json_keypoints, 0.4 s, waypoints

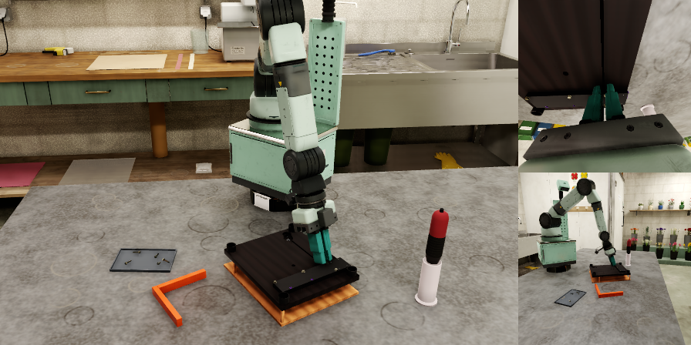R 294 340 72, 8 32 -94, -98 17 -2, 11. Camera 1141 840 712, -71 -58 -40, -63 78 0
{"arm": {"points": [284.9, 301.5, 185.0, 309.2, 337.5, 72.0, 278.7, 342.9, 71.4]}}

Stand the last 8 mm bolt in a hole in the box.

{"arm": {"points": [285.0, 301.5, 196.0, 309.3, 337.5, 83.0, 278.7, 342.8, 82.4]}}
